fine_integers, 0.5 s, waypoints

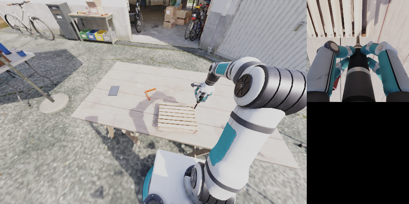R 599 -34 984, -2 3 -100, 68 -73 -4, 29, tips 0 -22 145, 22 -8 145, 14 18 145, -13 17 144, -21 -7 145. Base. Head 13 51. Camera 17 203 1577, 61 14 -78, 22 -97 0
59901,-3422,98392,-28903,-11305,76,2862,0,-2247,14514,2188,-751,14517,1357,1823,14490,-1296,1745,14431,-2059,-670,14489,0,0,0,2244,8932

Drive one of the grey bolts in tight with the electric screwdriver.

59947,-3215,98310,-28904,-11303,71,1401,100,555,12614,-1585,431,11479,-1056,-1263,11291,1188,-1061,11530,1446,424,11688,-3,0,0,2235,8931
